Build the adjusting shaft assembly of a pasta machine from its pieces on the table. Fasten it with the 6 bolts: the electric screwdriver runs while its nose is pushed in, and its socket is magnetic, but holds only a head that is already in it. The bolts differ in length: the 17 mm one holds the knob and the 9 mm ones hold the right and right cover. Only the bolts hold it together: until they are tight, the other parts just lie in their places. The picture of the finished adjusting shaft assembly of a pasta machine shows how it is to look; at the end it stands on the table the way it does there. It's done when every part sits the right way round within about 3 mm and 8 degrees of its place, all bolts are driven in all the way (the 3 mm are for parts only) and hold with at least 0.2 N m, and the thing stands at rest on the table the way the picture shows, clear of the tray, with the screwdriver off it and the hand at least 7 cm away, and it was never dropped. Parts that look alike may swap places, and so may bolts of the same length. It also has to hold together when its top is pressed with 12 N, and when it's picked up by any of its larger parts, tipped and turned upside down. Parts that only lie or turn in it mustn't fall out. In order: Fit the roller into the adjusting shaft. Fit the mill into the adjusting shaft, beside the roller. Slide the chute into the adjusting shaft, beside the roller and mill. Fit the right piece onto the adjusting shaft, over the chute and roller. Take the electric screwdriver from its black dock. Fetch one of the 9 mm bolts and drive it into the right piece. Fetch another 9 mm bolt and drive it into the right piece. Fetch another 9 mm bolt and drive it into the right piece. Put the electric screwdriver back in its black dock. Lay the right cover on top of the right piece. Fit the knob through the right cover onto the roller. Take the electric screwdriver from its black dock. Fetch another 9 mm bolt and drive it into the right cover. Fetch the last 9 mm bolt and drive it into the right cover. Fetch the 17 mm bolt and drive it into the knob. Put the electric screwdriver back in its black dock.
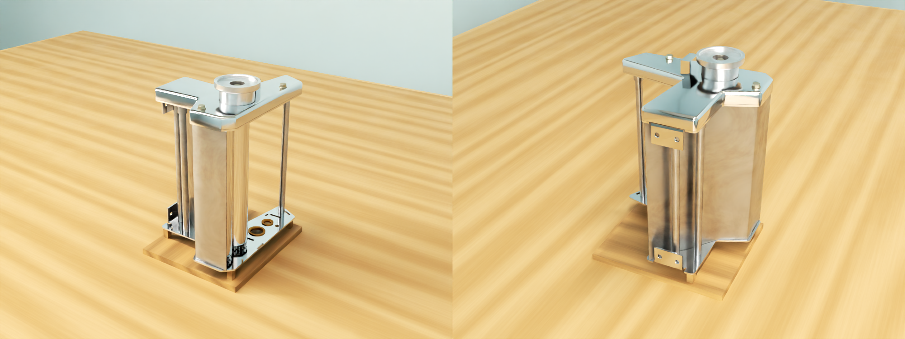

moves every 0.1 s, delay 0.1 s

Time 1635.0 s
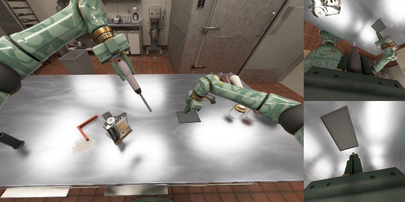C544 R552622347477597505502505400002e606557286 L481551333549581468580473554035e410530297 E500544

R492493491505481503500 L519499507496500492500
R493492491505482503500 L517502504497500494500
R494492491506482502500 L513505501498499496500
R493492491506482502500 L510506498
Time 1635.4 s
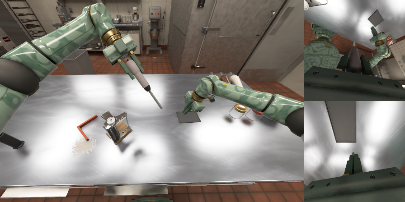C544 R549619343472596505528513405002e608556284 L489551336557573463577468555035e416533300 E500544

R492492491506482503500 L508506496499500499500
R493492491507482503500 L506504496
R493492491507482503500
R493492491507483503500 L501499499500500499500
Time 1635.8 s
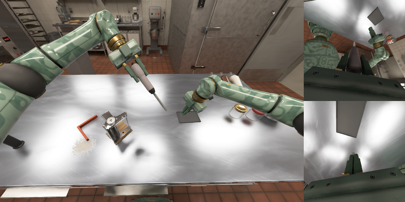C544 R546616340467594506551523417002e611556282 L492554335558572462576468556035e418536301 E500544

R493492491507483503500
R493492491507483502500
R493492491507483502500
R494493492508483503500
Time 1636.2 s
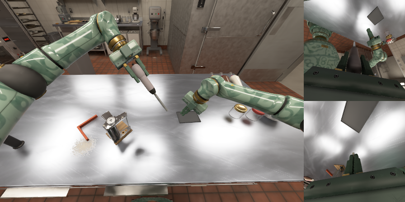C544 R543613337462592507569533436002e613555280 L493554335559571462576467556035e417536301 E500544

R493493492508483503500
R493492492508482502500
R493492492508483502500
R492493492509483502500
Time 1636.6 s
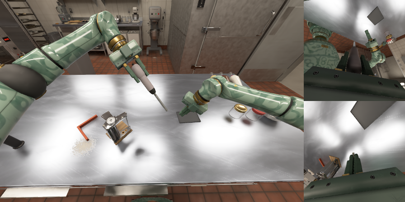C544 R540610333457590507582542460002e615554279 L493554335559571462576467556035e417536301 E500544

R492493492509484503500
R493492491509483503500
R493492491510483502500
R492492491510484502500e503495497
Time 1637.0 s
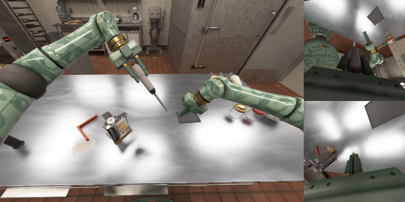C544 R537607330452588508587548487002e616554277 L493554335559571462576467556035e417536301 E500544

R493493491510484502500 Le502504500
R494493491510484502500
R493493491510484502500
R493492492510484502500
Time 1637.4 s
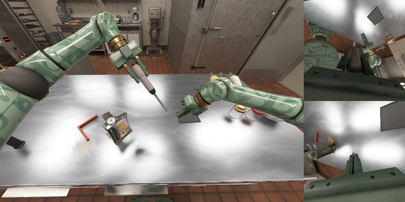C544 R534605327448585509585550516002e618553276 L493555335559571462576467556035e418538301 E500544

R493491491510484502500
R493491491511485502500
R493492491511485502500
R493493491511484502500
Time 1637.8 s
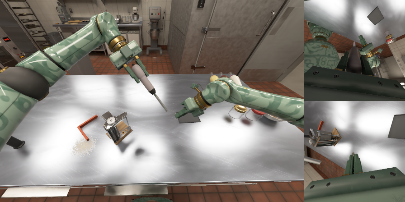C544 R531602324444583509578548539002e619553274 L493555335559571462576467556035e418538301 E500544

R493492491511485502500
R493492491512485502500
R493493491512485502500
R493493490512485502500
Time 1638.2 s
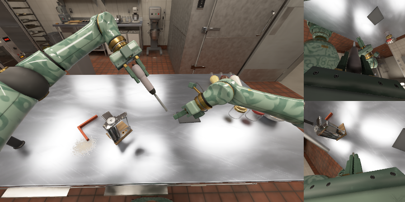C544 R528598320440579510564540566002e620553273 L493555335559571462576467556035e418538301 E500544

R493493491512485502500
R493493491512486502500
R493492491512486502500
R491489494510489501500
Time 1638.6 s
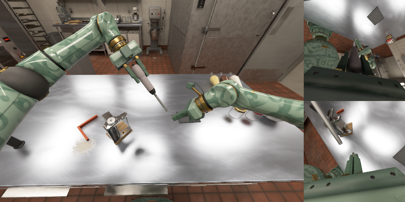C544 R525596317436576510546528584002e621553272 L493555335559571462576467556035e418538301 E500544

R488485501506493501500
R489486504503497500500
R494492502501499500500
R499498500
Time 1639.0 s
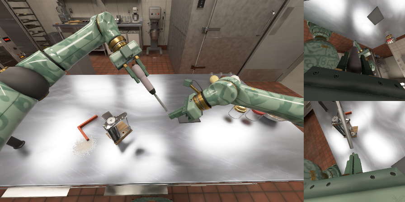C544 R520590316434574511536519591002e620552274 L493555335559571462576467556035e418538301 E500544

hold
hold
R500499499
hold
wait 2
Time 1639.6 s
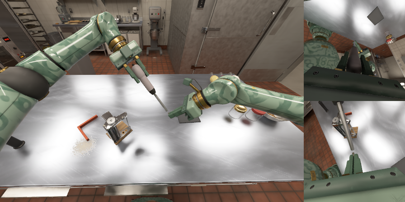C544 R520590316433574511536519591002e620551274 L493555335559571462576467556035e418538301 E500544

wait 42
R500499500502499500500
R499498502507495501500
R498497503511491501500
R497496503511490500500
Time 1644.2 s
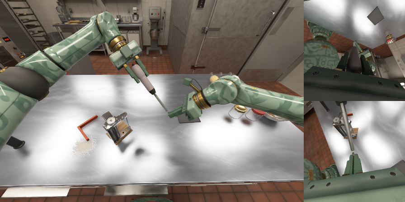C544 R520589317432573512531513594002e620551274 L493555335559571462576467556035e418538301 E500544

R497495503510492499500
R497496502
R498497501502498499500
R499498501
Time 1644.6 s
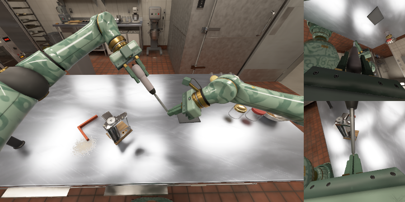C544 R519588318432572514522502597002e619551275 L493555335559571462576467556035e418538301 E500544

R499499501
R500498501
R502498501
R501499502
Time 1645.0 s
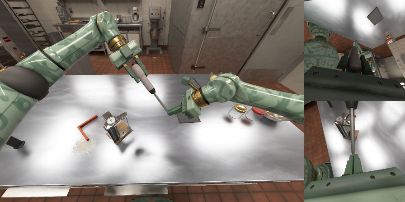C544 R519588319433573513521502598002e619551275 L492555336559571463576467556035e418538301 E500544

R499500501499502501500
R499499500495505502500
R499497499492508502500
R499497497490510502500
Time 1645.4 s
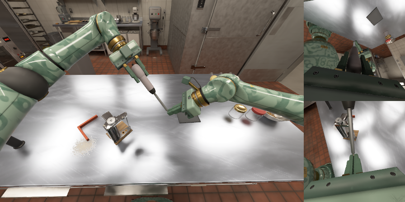C544 R519588319432572512526507596002e619551275 L492555336560571463575467557035e418538301 E500544

R498497497491509502500
R498497498
R497495499498502501500
R496494500
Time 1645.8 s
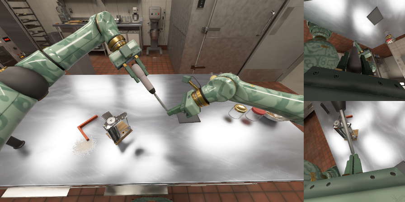C544 R518588318432572512534518592002e619552275 L492555336559571462576467556035e418538301 E500544

R496494500
R497495501
hold
hold
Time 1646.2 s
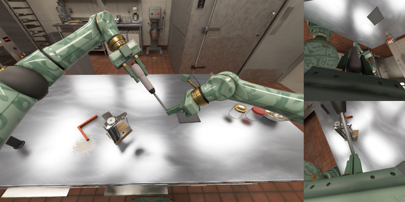C544 R517587318432573511535518592001e618551276 L492554336559571462576467556035e418537301 E500544

R499498500
R500499499
R501501498
R501500499
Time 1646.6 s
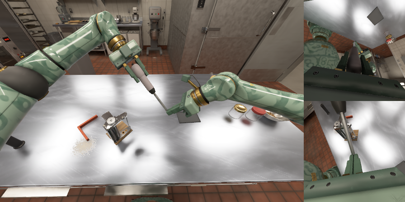C544 R518587318432572511535518592001e618551276 L492555336559571462576467556035e418537301 E500544

hold
hold
hold
hold
R500499499
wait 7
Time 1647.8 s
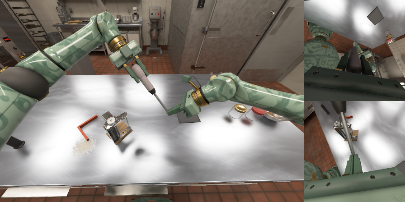C544 R518587318432572512535518592001e619552275 L493555335559571462576467556035e418538301 E500544

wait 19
R501500499501500500514
R501501499501500500509
hold
hold
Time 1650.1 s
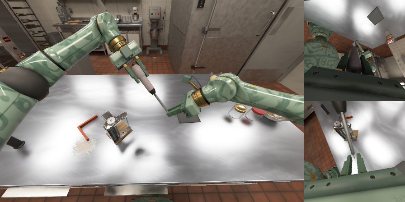C544 R518587318432572512535517592015e619552275 L493555335559571462576467556035e418538301 E500544

hold
R505502497
R512506493
R524503492499501500500
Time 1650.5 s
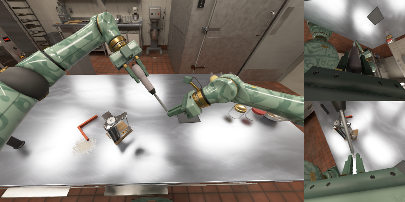C544 R520588317432572512535517592010e620552274 L493555335559571462576467556035e418538301 E500544

R535494495498503499500
R542489504497507497500 L496496499500500501500
R544490516495511495500 L490492500501500502500
R546490524494514495500e510485487 L482490497504500505500
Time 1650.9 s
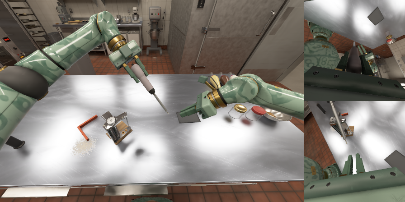C544 R535586317435574515542519589010e627549265 L491554335558572462576468556035e418537301 E500544

R546490524494515495500 L475492491507500510500
R546489523494515495500 L471494486508500513500
R546488523495515495500 L470494485508500514500
R546488524495516495500 L469494486509500515500
